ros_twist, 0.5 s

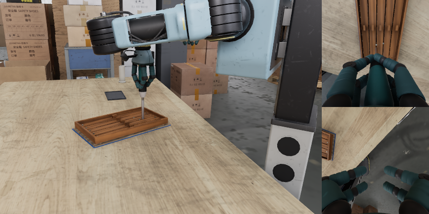R 395 -341 278, 0 0 -100, 1 -100 0, 30, tips 19 -23 109, 19 23 109, -19 23 109, -19 -23 109. L 422 23 162, -1 -1 -100, 93 -37 -1, 0, tips 22 3 129, 19 -7 131, -19 -1 128, -19 9 132. Base. Camera -132 851 411, 47 -82 -32, -86 -50 2

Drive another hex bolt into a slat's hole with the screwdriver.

right_twist: {linear: {x: 0.000, y: 0.000, z: 0.000}, angular: {x: 0.00, y: 0.00, z: 0.00}}
right_gripper: {position: 0.030}
right_thumb: {thumb_x: 0.000, thumb_y: 0.000, thumb_z: 0.000}
right_index: {index_x: 0.000, index_y: 0.000, index_z: 0.000}
right_middle: {middle_x: 0.000, middle_y: 0.000, middle_z: 0.000}
right_ring: {ring_x: 0.000, ring_y: 0.000, ring_z: 0.000}
left_twist: {linear: {x: 0.000, y: -0.018, z: 0.050}, angular: {x: 0.00, y: 0.00, z: 0.00}}
left_gripper: {position: 0.000}
left_thumb: {thumb_x: 0.000, thumb_y: 0.000, thumb_z: 0.000}
left_index: {index_x: 0.000, index_y: 0.000, index_z: 0.000}
left_middle: {middle_x: 0.000, middle_y: 0.000, middle_z: 0.000}
left_ring: {ring_x: 0.000, ring_y: 0.000, ring_z: 0.000}
cmd_vel: {linear: {x: 0.000, y: 0.000}, angular: {z: 0.000}}
